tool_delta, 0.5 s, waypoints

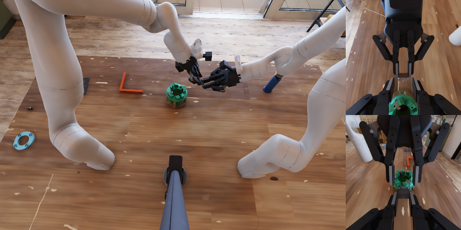R 160 640 492, -86 50 5, 6 0 100, 23. L 115 606 496, 49 87 -4, -6 -2 -100, 38. Camera 806, 0 89 45, 100 0 0

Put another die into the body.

R500500500500500500492 L501502515501500501500
